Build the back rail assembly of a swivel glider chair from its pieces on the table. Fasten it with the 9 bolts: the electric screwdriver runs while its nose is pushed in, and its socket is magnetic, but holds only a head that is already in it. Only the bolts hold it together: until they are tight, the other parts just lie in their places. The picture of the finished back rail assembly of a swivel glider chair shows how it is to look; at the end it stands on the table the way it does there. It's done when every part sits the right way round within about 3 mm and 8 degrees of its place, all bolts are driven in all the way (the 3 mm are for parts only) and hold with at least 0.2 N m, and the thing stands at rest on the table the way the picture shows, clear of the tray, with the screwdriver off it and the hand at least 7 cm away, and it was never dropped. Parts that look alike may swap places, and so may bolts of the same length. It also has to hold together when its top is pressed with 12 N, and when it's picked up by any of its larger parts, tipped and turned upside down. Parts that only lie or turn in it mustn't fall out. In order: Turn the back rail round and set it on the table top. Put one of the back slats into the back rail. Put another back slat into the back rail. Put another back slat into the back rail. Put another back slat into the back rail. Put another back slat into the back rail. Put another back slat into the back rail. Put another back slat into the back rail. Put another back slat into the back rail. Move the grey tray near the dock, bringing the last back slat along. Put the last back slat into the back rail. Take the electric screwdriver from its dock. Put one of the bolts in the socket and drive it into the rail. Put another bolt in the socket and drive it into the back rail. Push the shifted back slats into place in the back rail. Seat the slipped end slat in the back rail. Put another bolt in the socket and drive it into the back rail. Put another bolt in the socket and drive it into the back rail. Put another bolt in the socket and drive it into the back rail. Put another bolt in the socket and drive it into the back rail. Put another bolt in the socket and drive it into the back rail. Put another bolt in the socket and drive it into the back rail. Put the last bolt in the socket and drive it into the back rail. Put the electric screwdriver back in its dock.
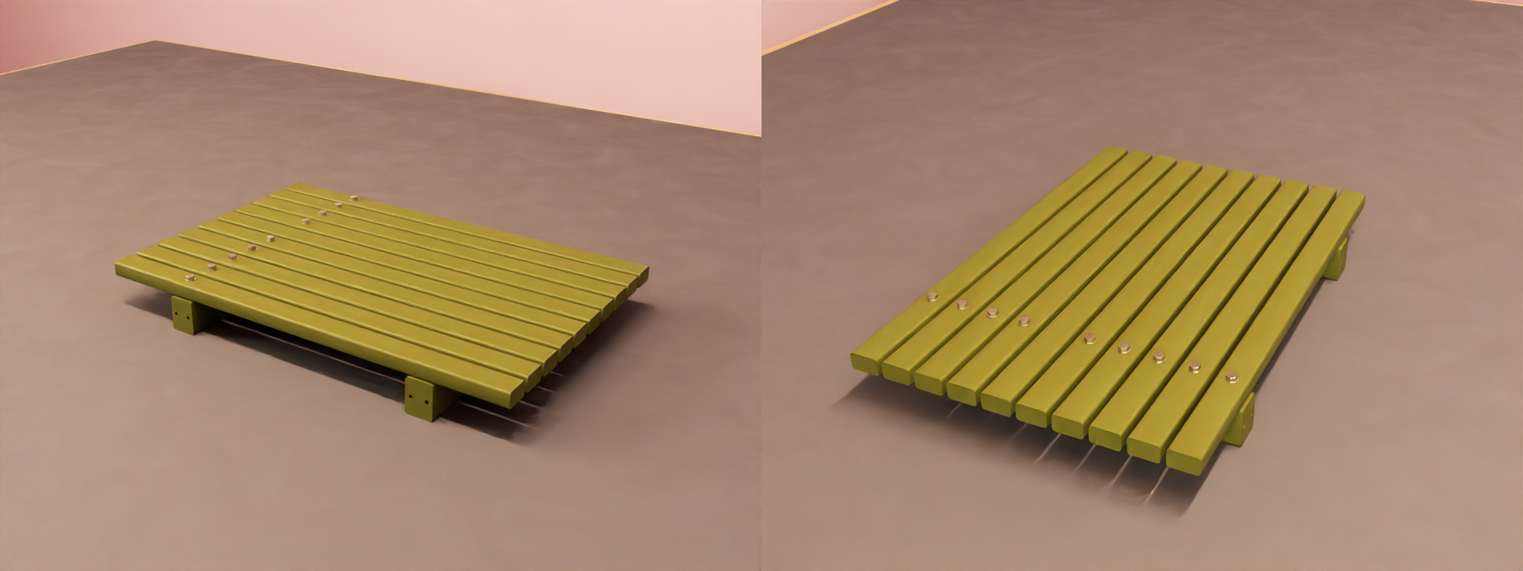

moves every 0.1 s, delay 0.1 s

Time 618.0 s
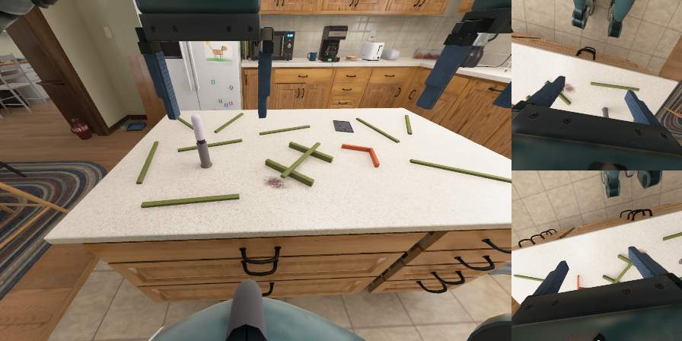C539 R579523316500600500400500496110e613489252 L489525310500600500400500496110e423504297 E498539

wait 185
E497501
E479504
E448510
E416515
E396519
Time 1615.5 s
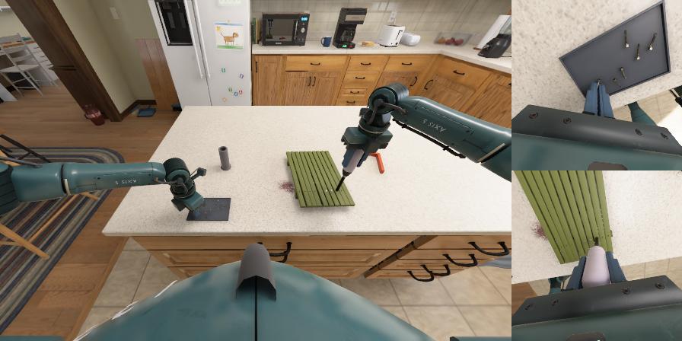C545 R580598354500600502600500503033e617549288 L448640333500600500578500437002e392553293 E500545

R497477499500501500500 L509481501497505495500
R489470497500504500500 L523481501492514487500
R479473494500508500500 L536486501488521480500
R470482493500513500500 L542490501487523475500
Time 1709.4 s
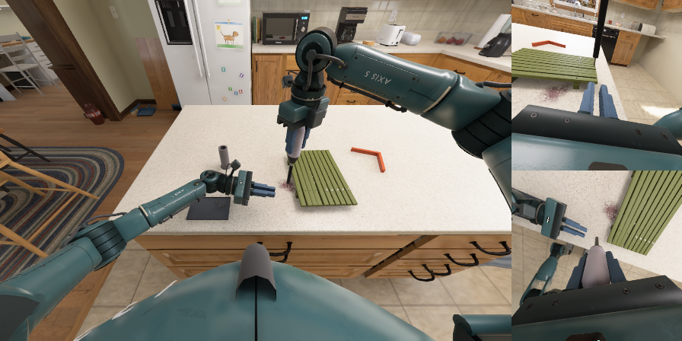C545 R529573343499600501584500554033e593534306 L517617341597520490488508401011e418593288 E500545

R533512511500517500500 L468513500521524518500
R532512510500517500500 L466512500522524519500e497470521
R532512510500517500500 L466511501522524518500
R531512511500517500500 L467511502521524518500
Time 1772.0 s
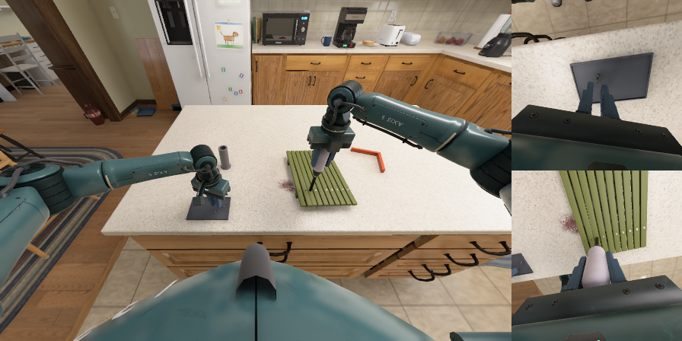C545 R554597353500600502600500504033e606548298 L467632338500600500406500535014e404562299 E500545

hold
hold
hold
hold
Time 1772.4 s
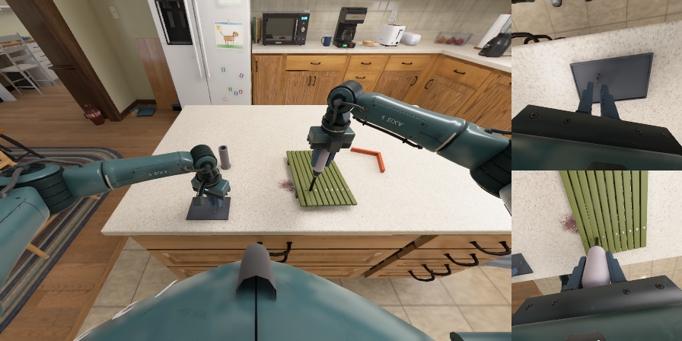C545 R554597353500600502600500504033e606548298 L467632338500600500406500535014e404562299 E500545

hold
hold
hold
hold
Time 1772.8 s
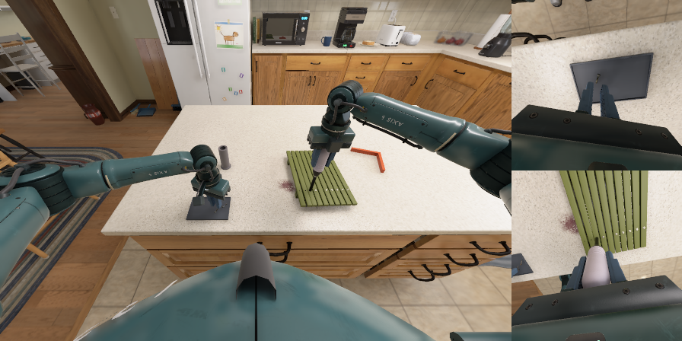C545 R554597353500600502600500504033e606548298 L467632338500600500406500535014e404562299 E500545

hold
hold
hold
hold
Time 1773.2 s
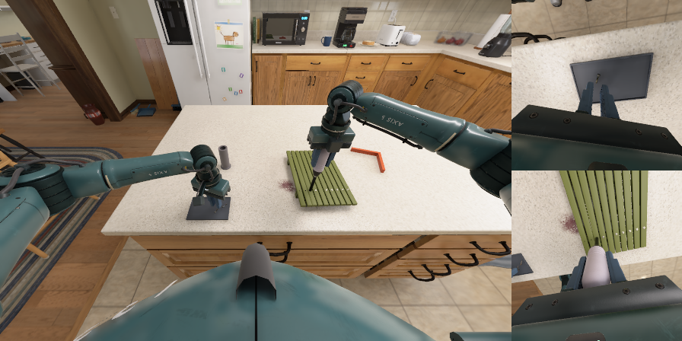C545 R554597353500600502600500504033e606548298 L467632338500600500406500535014e404562299 E500545

hold
hold
hold
hold
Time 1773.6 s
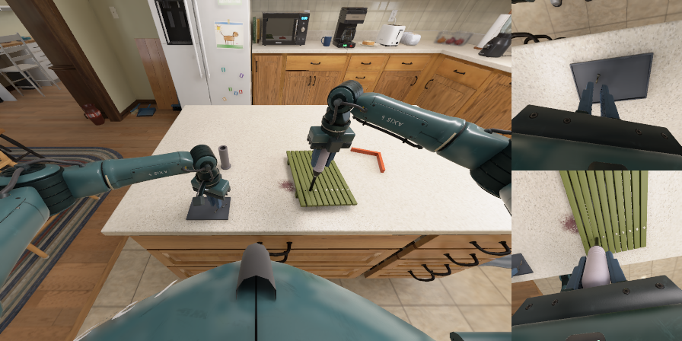C545 R554597353500600502600500504033e606548298 L467632338500600500406500535014e404562299 E500545

hold
hold
hold
hold
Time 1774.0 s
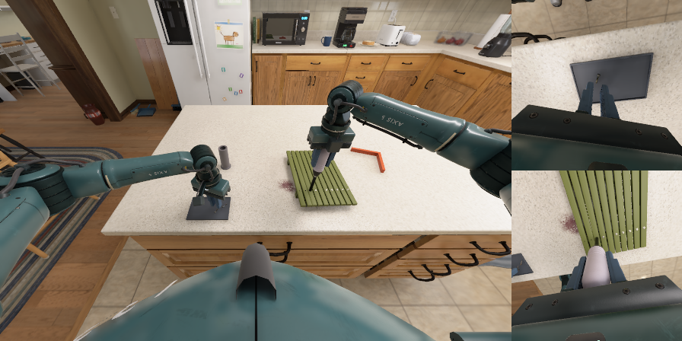C545 R554597353500600502600500504033e606548298 L467632338500600500406500535014e404562299 E500545

hold
hold
hold
hold
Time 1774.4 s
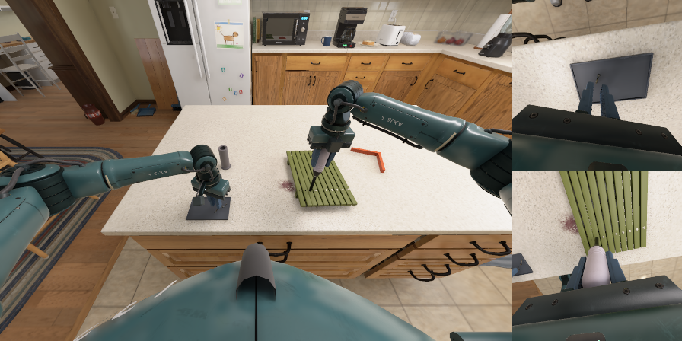C545 R554597353500600502600500504033e606548298 L467632338500600500406500535014e404562299 E500545

hold
hold
hold
L500501500500500500495
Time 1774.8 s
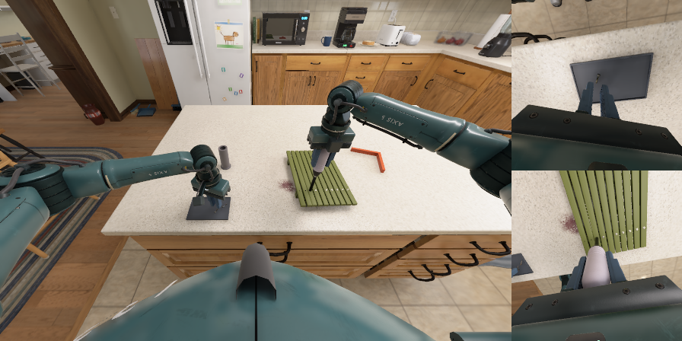C545 R554597353500600502600500504033e606548298 L467632338500600500406500535014e404562299 E500545

L499506500
L499512499
L500513499500501500500
L500511499
